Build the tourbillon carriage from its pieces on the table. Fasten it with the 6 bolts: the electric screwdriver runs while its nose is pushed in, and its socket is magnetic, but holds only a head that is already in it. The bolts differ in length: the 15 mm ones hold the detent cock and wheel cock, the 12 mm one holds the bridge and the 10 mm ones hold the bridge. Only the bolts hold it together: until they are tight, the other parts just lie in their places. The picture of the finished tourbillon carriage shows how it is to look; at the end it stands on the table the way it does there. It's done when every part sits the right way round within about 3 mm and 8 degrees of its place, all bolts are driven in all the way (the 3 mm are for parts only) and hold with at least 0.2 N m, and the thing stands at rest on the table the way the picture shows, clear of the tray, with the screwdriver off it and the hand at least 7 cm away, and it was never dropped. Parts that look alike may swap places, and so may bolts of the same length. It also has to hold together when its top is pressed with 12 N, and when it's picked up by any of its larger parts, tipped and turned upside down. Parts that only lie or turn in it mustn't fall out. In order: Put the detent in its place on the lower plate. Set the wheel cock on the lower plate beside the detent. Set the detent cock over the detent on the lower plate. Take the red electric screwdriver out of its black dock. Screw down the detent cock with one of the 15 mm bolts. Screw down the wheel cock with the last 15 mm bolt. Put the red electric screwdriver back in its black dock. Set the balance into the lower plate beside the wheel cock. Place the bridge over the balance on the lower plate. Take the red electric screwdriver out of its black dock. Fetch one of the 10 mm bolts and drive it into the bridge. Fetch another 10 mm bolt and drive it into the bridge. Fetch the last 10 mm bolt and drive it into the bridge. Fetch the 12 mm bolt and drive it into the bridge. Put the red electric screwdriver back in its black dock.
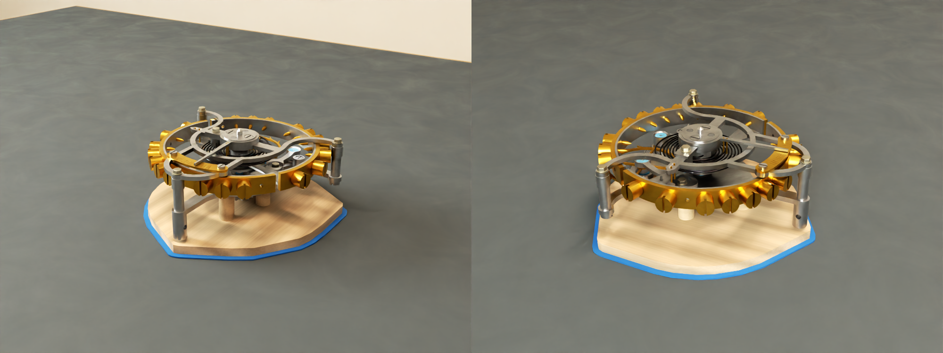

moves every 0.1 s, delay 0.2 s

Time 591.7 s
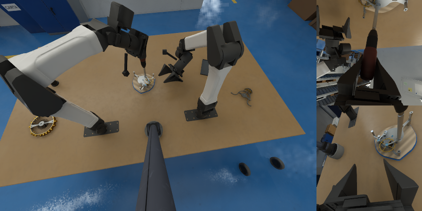C567 R505632349440560447463538585075 L479606366544571555421502561034

hold
hold
hold
hold
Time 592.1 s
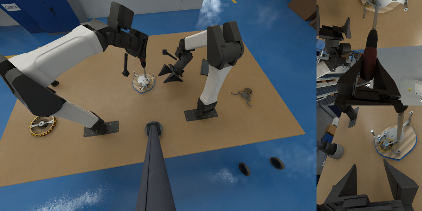C567 R505632349440560447463538585075 L479606366544571555421502561034

L478554466
hold
hold
hold
